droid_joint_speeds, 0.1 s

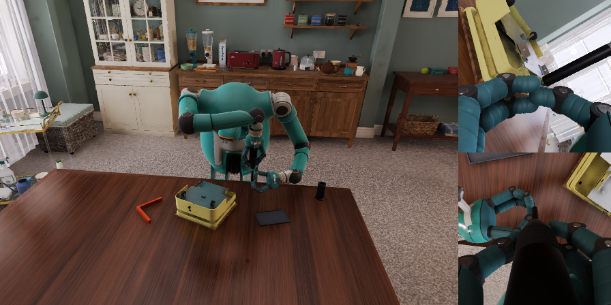R joints 97 14 -68 101 -90 96 6, 286 111 223, -1 -2 -100, 19 -98 2, 21, tips 0 -19 146, 12 22 146, -12 16 146. L joints -13 29 -10 115 115 -54 54, 289 105 108, 34 -94 -1, -52 -19 83, 0, tips 0 4 129, 12 -3 130, -12 -3 130. Torso joints 486. Base. Camera 1551 108 922, -89 -8 -46, -9 100 1

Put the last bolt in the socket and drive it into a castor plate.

[0.01, 0.01, -0.03, 0.05, -0.03, -0.02, -1.93, 0.95, 0.000, 0.000, 0.000, 0.000, 0.000, 0.000, 0.000, 0.000, 0.000, 0.00, 0.00, 0.00, 0.00, 0.00, 0.00, 0.00, 1.00, 0.000, 0.000, 0.000, 0.000, 0.000, 0.000, 0.000, 0.000, 0.000, 0.000, 0.000, 0.000, 0.00]
